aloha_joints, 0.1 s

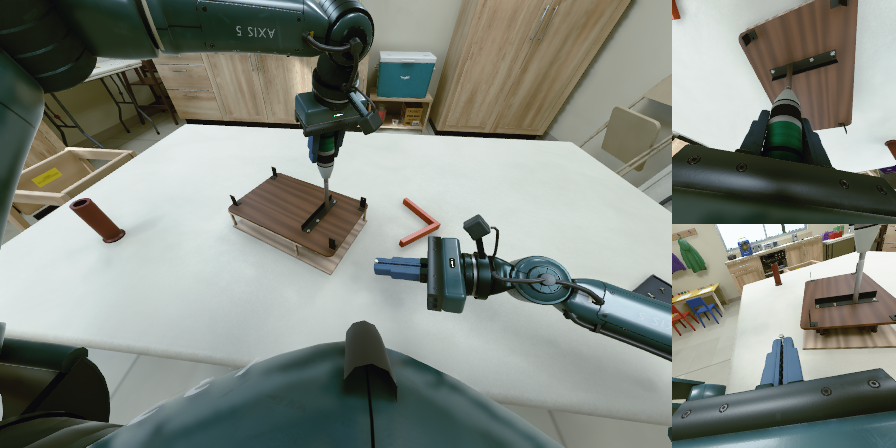R joints 45 66 -68 133 -62 19 -57, 339 -47 115, 17 95 -24, 98 -18 0, 2. L joints 120 15 -110 82 -79 87 -83, 534 78 219, 28 19 -94, -57 82 0, 37. Torso joints 270. Base. Head 6 45. Camera 110 9 441, 70 7 -71, 10 -99 0
[2.102, 0.259, -1.911, 1.436, -1.380, 1.517, -1.449, 0.34, 0.785, 1.160, -1.188, 2.320, -1.078, 0.335, -0.990, 0.01, 0.270, 0.000, 0.000, 0.000, 0.104, 0.784]

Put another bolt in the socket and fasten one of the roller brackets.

[2.105, 0.267, -1.903, 1.443, -1.382, 1.513, -1.473, 0.00, 0.785, 1.161, -1.188, 2.321, -1.079, 0.334, -0.989, 0.00, 0.270, 0.000, 0.000, 0.000, 0.107, 0.787]
